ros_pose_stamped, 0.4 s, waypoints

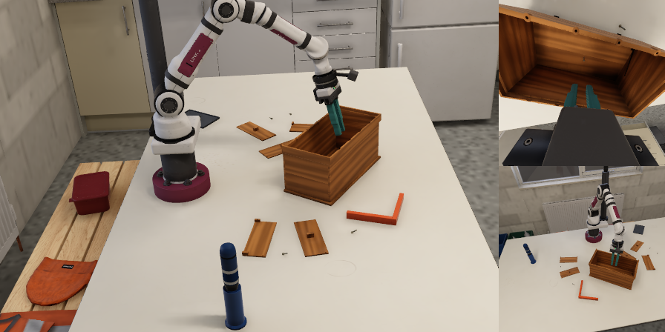R 473 42 153, 23 -11 -97, 42 91 -1, 16. Camera 363 -1603 975, -8 87 -49, 100 5 -8
pose: {position: {x: 0.4726, y: 0.0416, z: 0.1531}, orientation: {x: 0.212, y: 0.968, z: -0.031, w: 0.128}}
gripper: {position: 0.0164}

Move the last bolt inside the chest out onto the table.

pose: {position: {x: 0.4750, y: 0.0431, z: 0.0394}, orientation: {x: 0.209, y: 0.969, z: -0.028, w: 0.129}}
